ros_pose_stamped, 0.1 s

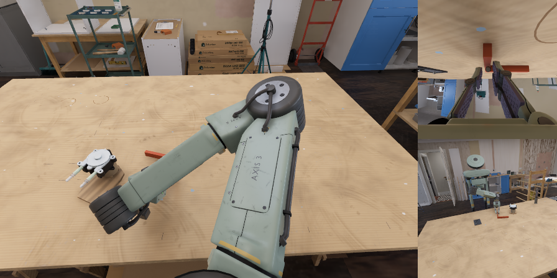R 636 110 38, 78 -25 -57, 31 95 0, 21. Base. Camera 239 -3 552, 73 -3 -68, -4 -100 0
pose: {position: {x: 0.6356, y: 0.1102, z: 0.0385}, orientation: {x: 0.139, y: 0.876, z: -0.071, w: 0.456}}
gripper: {position: 0.0209}
base: {forward: 0.0000, left: 0.0000, turn_left: 0.000}

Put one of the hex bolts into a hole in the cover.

pose: {position: {x: 0.6343, y: 0.1109, z: 0.0373}, orientation: {x: 0.135, y: 0.853, z: -0.080, w: 0.498}}
base: {forward: 0.0000, left: 0.0001, turn_left: 0.000}
